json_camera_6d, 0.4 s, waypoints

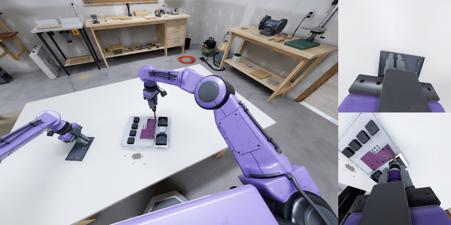R -96 -47 694, 0 66 75, 45 -68 59, 32. L -498 170 671, 27 65 71, -6 75 -66, 9. Base. Camera 659, 0 -66 -75
{"right": {"position": [-0.096, -0.047, 0.694], "rotation": [-0.895, -0.337, 0.292, 0.446, -0.675, 0.587], "gripper": 0.032}, "left": {"position": [-0.498, 0.170, 0.671], "rotation": [0.959, -0.134, -0.248, -0.064, 0.751, -0.657], "gripper": 0.009}, "base": [0.000, 0.000, 0.000]}

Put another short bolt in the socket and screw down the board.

{"right": {"position": [-0.095, -0.045, 0.697], "rotation": [-0.899, -0.330, 0.289, 0.439, -0.678, 0.590], "gripper": 0.000}, "left": {"position": [-0.498, 0.170, 0.671], "rotation": [0.960, -0.135, -0.246, -0.063, 0.751, -0.658], "gripper": 0.010}, "base": [0.000, 0.000, -0.001]}
